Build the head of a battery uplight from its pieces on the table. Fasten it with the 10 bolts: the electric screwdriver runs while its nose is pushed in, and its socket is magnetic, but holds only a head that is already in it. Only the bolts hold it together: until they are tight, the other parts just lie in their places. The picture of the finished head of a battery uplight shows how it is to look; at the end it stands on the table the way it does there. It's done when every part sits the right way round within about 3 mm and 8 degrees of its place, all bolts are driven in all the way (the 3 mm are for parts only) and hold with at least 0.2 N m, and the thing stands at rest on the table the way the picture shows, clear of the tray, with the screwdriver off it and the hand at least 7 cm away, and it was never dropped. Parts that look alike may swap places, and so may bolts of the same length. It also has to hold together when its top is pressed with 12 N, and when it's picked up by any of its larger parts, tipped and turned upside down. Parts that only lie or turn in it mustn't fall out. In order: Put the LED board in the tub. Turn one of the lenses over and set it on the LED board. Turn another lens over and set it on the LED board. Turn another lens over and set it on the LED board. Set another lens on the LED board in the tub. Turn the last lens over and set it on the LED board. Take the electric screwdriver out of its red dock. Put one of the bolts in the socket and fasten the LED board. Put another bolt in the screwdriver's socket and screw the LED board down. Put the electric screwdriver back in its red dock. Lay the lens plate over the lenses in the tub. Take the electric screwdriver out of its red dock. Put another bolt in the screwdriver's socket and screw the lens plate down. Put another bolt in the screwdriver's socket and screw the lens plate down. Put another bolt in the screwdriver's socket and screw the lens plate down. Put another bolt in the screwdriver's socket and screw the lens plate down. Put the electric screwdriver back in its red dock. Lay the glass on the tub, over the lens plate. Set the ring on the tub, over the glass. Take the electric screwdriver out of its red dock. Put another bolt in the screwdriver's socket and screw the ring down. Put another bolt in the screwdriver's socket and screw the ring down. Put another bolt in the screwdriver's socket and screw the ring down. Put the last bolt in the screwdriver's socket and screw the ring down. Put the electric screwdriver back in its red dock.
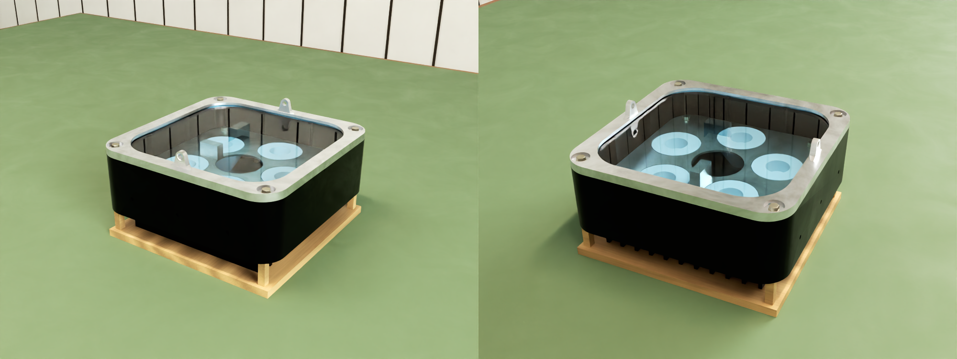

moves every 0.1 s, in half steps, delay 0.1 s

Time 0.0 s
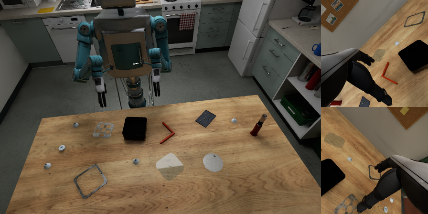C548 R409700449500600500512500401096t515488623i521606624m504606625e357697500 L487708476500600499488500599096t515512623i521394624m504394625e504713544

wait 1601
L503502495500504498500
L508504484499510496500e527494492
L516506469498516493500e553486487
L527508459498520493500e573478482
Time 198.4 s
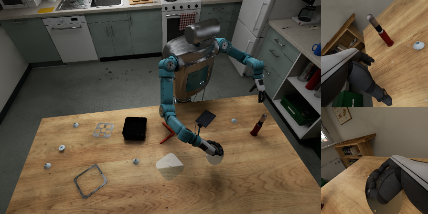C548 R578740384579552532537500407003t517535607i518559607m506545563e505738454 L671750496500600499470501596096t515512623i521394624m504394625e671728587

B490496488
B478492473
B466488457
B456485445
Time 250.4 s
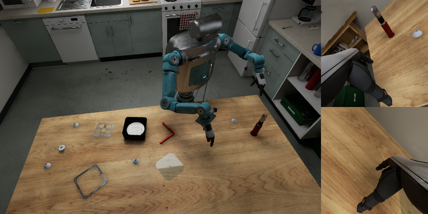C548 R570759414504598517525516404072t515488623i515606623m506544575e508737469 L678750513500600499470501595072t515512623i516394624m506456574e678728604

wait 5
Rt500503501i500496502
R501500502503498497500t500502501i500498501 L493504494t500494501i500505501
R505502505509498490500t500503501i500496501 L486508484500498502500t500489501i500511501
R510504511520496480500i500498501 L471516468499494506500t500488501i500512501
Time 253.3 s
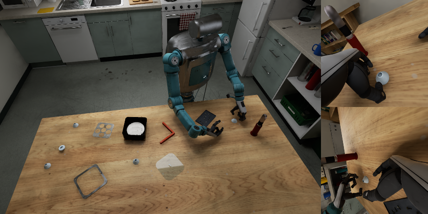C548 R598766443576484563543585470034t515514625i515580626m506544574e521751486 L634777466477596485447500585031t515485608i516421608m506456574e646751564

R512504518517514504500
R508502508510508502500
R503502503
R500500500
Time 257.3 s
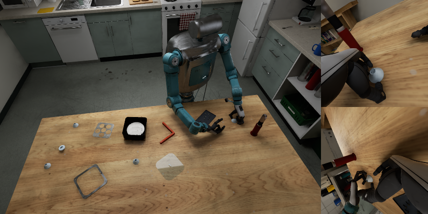C548 R602766446583477552538590479038t515510625i515583626m506544574e518755492 L633786465477596485447500585031t515485608i516421608m506456574e645752564

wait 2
Lt501500500
L500502500
L500504500
L500506500
hold
L500506500
L500508500i500501500
Lt500499500i500502500
Lt500496500i501505499m500500498
Lt500492499i501507498m500500497
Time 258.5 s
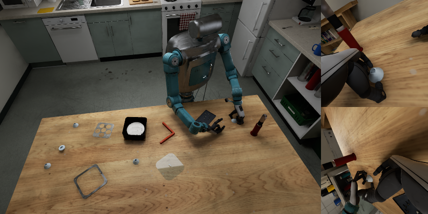C548 R602766447583477552538590479038t515510625i515583626m506544574e518755492 L633786465476596485447500585030t516484607i516422608m506456574e645752564

L500506498t500490498i501508497m500500497
Li501506499m500500497
R500500500 Lt500493498i500505499m500500497
Li501506499m500500497
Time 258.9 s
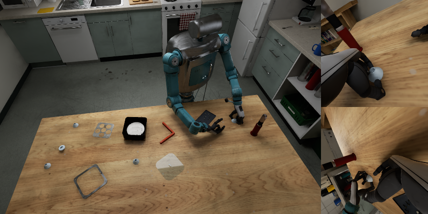C548 R602766446583477552538590479038t515510625i515583626m506544574e518755492 L633786465476596485447500585022t517480606i517428606m506456570e645752564

L502506500t500492498m500500497
Lt500491498i501507498m500500497
L500508500t500493499i501506499m500500497
Lt500495499i500505499m500500497
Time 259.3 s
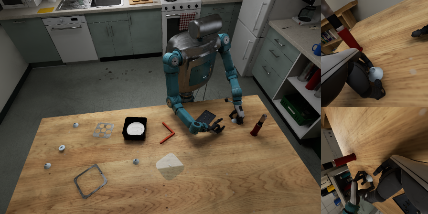C548 R602766447583477552538590479038t515510625i515583626m506544574e518755492 L633786465477596485447501585022t517479606i517428606m506456566e645752564

Li500504500m500500497
Lt500493499i501506499m500499498
Lt500491498i501508498
Li501508497
hold
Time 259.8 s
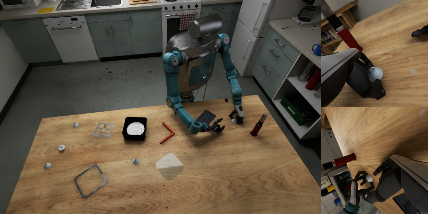C548 R602766447583477552538590479038t515510625i515583626m506544574e518755492 L633787465477596485447500585022t517479606i517428607m506455563e645752564

L502506500t500490498
Li501508498
hold
hold
hold
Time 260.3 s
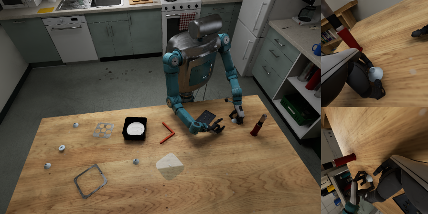C548 R602766447583477552538590479038t515510625i515583626m506544574e518755492 L633786465476596485447500585022t517479606i517428607m506455563e645752564

hold
hold
Le427528502
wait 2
Lt501491498
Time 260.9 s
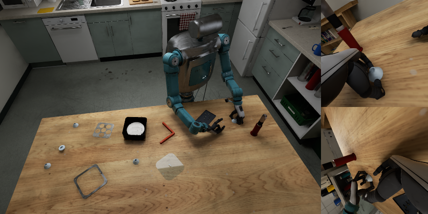C548 R602766447583477552538590479038t515510625i515583626m506544574e518755492 L633786464476596485447500585022t516478606i517428607m506455563e636756564

L500506502e512498503
L500502502
L500498502e518494503
L500492502498500501500
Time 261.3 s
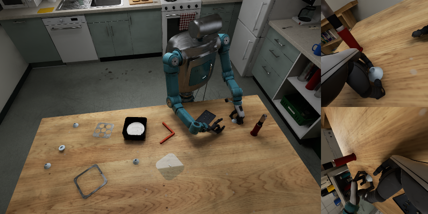C548 R602766446583477552538590479038t515510625i515583626m506544574e518755492 L633786464477596485447500585022t517478607i517428607m506455563e638755564

L500484500497500503500e522492504
L502480500493500511500i501509497e529492507
L502478500489500518500
L500480502483500527500
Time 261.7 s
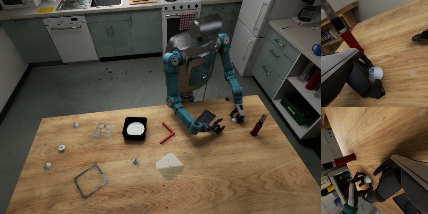C548 R602766446583477552538590479038t515510625i515583626m506544574e518755492 L633783465473595483447501585021t517478607i517429607m506455563e643754565

L500480500479500532500
L500484500479500534500
L498486500476500535500
L500488502476500535500
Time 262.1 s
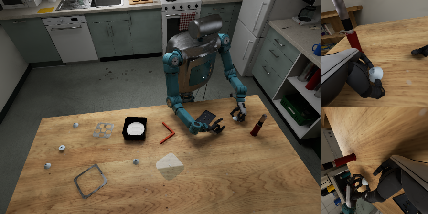C548 R602766446583477552538590479038t515510625i515583626m506544574e518755492 L632779464453583470447500585021t517478607i517429607m506455563e644755571

L500488502479500534500e510502527
R503500503e493498496 L500488500479500532500
R511500507 L500490500479500532500
R527504517e496500499 L498490500479500532500
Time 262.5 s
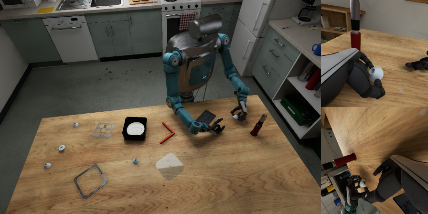C548 R602766447583477552538590479038t515510625i515583626m506544574e518755491 L631775464434563459447501585021t517478607i517429607m506455563e645756577

R543506525e500500500 L498490500479500532500
R548506529e504500501 L498490500481500532500
R550504531e506500500 L498492500481500532500
R543504527e505498497 L499492498480498530500
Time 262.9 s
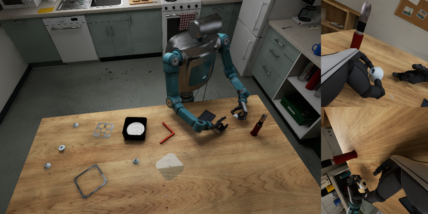C548 R610767451583477552538590479038t515510625i515583626m506544574e518755491 L630772464422539451447500585021t517478607i517429607m506455563e646756580

R534504521 L499490498480498530500
R529504518e505498497 L498490500483500527500
R527504517e500496492 L498494500486500521500
R519502513 L498496500490500514500
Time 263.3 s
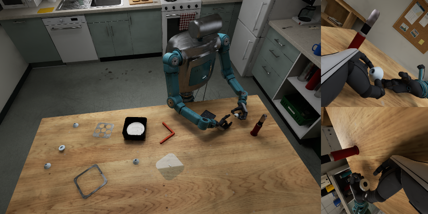C548 R619768457583477552538590479038t515510625i515583626m506544574e520754491 L630769463416514447446500584021t517478607i517429607m506455563e640759579

R514500510 L498496500496500507500
L498498500499500504500
hold
hold
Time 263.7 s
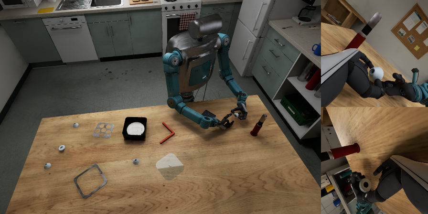C548 R622768459583477552538590479038t515510625i515583626m506544574e520754491 L630768463416506446446500584021t517478607i517429607m506455563e636759577

hold
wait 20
R503502503
R509502506500500502500
R515502508
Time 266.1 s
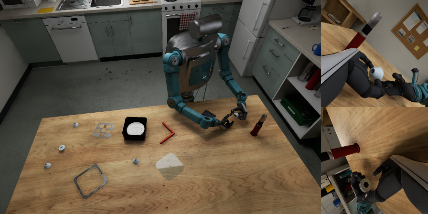C548 R622768459583477552538590479038t515510625i515583626m506544574e520754491 L630768463416506446446500584021t517478607i517429607m506455563e636759577

R522498512497498503500e503492488
R527498515
R523498514e506494493
R519498513
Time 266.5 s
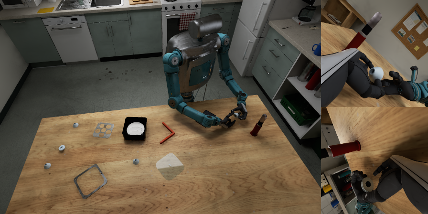C548 R626768461583480553536591478038t515510625i515583626m506544574e522753489 L630768463416506446446500584021t517478607i517429607m506455563e636759577

R513498507
R507498504e500496494
hold
hold
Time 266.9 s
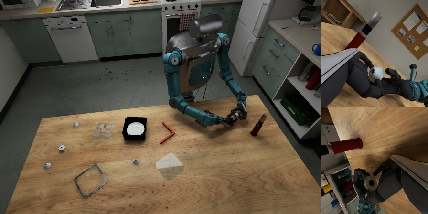C548 R630768463583480553536591478038t515510625i515583626m506544574e523752488 L630768463416506446446500584021t517478607i517429607m506455563e636759577

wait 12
Rt500503500i500499500
R500498502t500505500i500496500
Rt500505500
R500498502t500504500i500495500
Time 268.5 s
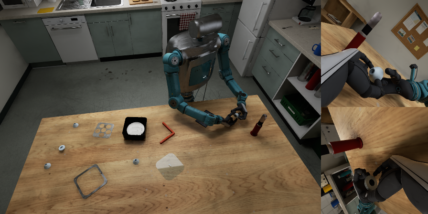C548 R629768463583480553536591478034t515513625i515580626m506544574e523752488 L630768463416506446446500584021t517478607i517429607m506455563e636759577

Rt500504500i500495500
Rt500504500i500494500
Rt500504500i500494500
Rt500504500i500494500
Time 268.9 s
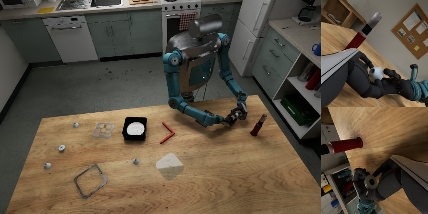C548 R629767464583480553536591478026t515518625i515575626m506544574e522752488 L630768463416506446446500584021t517478607i517429607m506455563e636759577

Rt500505500i500499500
Rt500502499i500496499
Rt500503499i500494499m500500498
Rt500504499i500492499m500500497
Rm500500497
Rm500500497
Ri501494499m500500497
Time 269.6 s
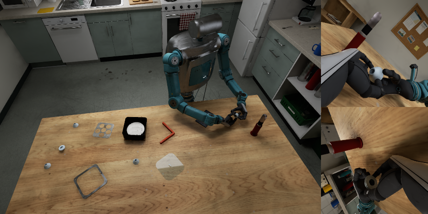C548 R629767464583480553536591478024t515520624i515572626m507544571e522752488 L629768463416506446446500584021t517478607i517429607m506455563e636759577

hold
hold
hold
Li501508496
hold
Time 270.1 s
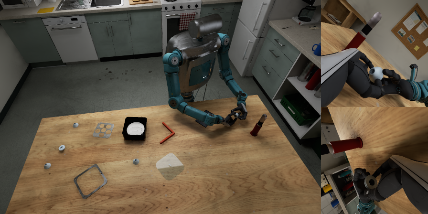C548 R629767464583480553536591478024t515520624i515572626m507544568e522752488 L630768463416506446446500584021t517478607i517429607m506455563e636759577

hold
hold
Li501507497
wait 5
Lt500491497
hold
hold
Lt500495499i501504499
Lt500499500i500501500
